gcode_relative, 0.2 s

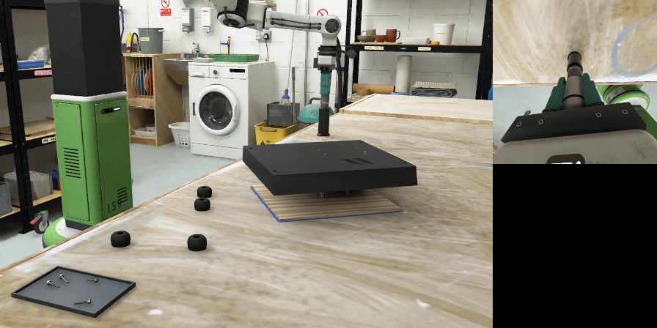R 509 541 164, -2 -1 -100, 17 -98 1, 31. Base. Camera 1106 -1212 375, -45 86 -26, 89 46 0

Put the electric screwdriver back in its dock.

G91 G1 X0.0 Y0.0 Z0.0 A0.0 B0.0 C0.0 S47.6
